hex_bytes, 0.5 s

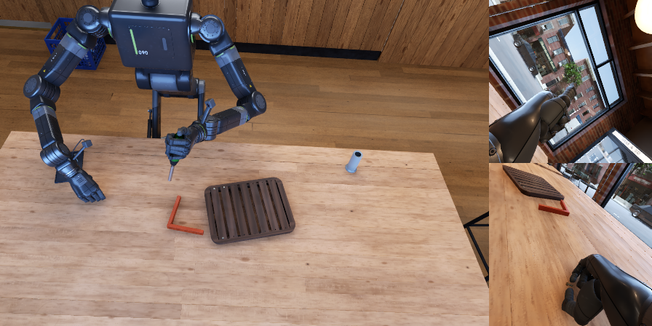R -489 1125 688, 15 98 14, 67 0 -74, 4, tips 18 33 106, 18 61 108, 6 43 74, -10 40 66, -21 39 59. L -206 733 639, -88 -37 -30, -38 19 90, 0, tips 66 -94 79, 22 -38 73, 5 -35 71, -11 -29 64, -28 -40 73. Base. Camera 1881, 4 79 61, 100 -6 0

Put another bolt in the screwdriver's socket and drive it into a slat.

7F97FF833800800800FFF8088327DC8087DC7EA80A7FE7E58008017E77FC7FF7F08028007FD800800800FFF800800800800800800800800800800800800800800800800800800
